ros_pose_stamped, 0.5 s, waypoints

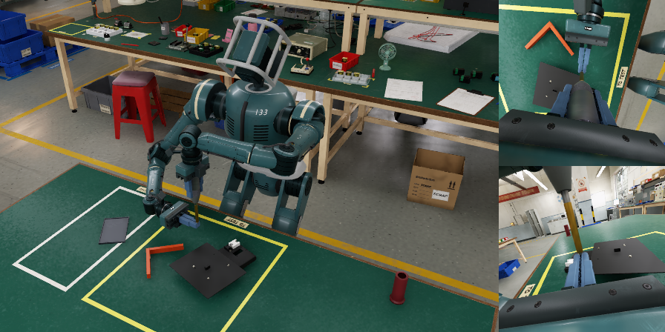R 450 -26 101, 8 100 0, 100 -8 0, 2. L 452 -17 247, -1 -1 -100, -98 17 0, 37. Base. Camera 1550 816 1202, -74 -42 -53, -49 87 -1
right_pose: {position: {x: 0.4505, y: -0.0259, z: 0.1011}, orientation: {x: -0.520, y: -0.478, z: -0.521, w: 0.478}}
right_gripper: {position: 0.0018}
left_pose: {position: {x: 0.4517, y: -0.0166, z: 0.2474}, orientation: {x: 0.642, y: -0.766, z: 0.000, w: 0.004}}
left_gripper: {position: 0.0373}
base: {forward: 0.0000, left: 0.0000, turn_left: 0.000}

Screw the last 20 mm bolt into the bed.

right_pose: {position: {x: 0.4508, y: -0.0267, z: 0.1008}, orientation: {x: -0.521, y: -0.480, z: -0.520, w: 0.477}}
right_gripper: {position: 0.0000}
left_pose: {position: {x: 0.4524, y: -0.0159, z: 0.2362}, orientation: {x: 0.641, y: -0.767, z: 0.003, w: 0.001}}
left_gripper: {position: 0.0000}
base: {forward: 0.0000, left: 0.0002, turn_left: 0.000}
